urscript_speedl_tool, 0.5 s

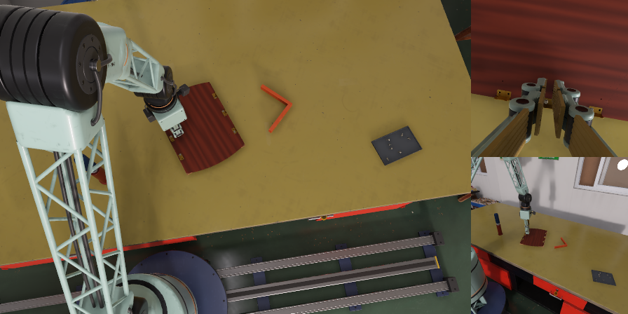R -209 1177 465, 1 100 1, 51 0 -86, 11. Base. Camera 1235, -1 95 30, 100 1 0

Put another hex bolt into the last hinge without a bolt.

speedl(in_tool([0.148, 0.100, -0.018, -0.09, 0.30, 0.11]), a=5)
rq_move(239)
set_base([0.000, 0.000, 0.000])
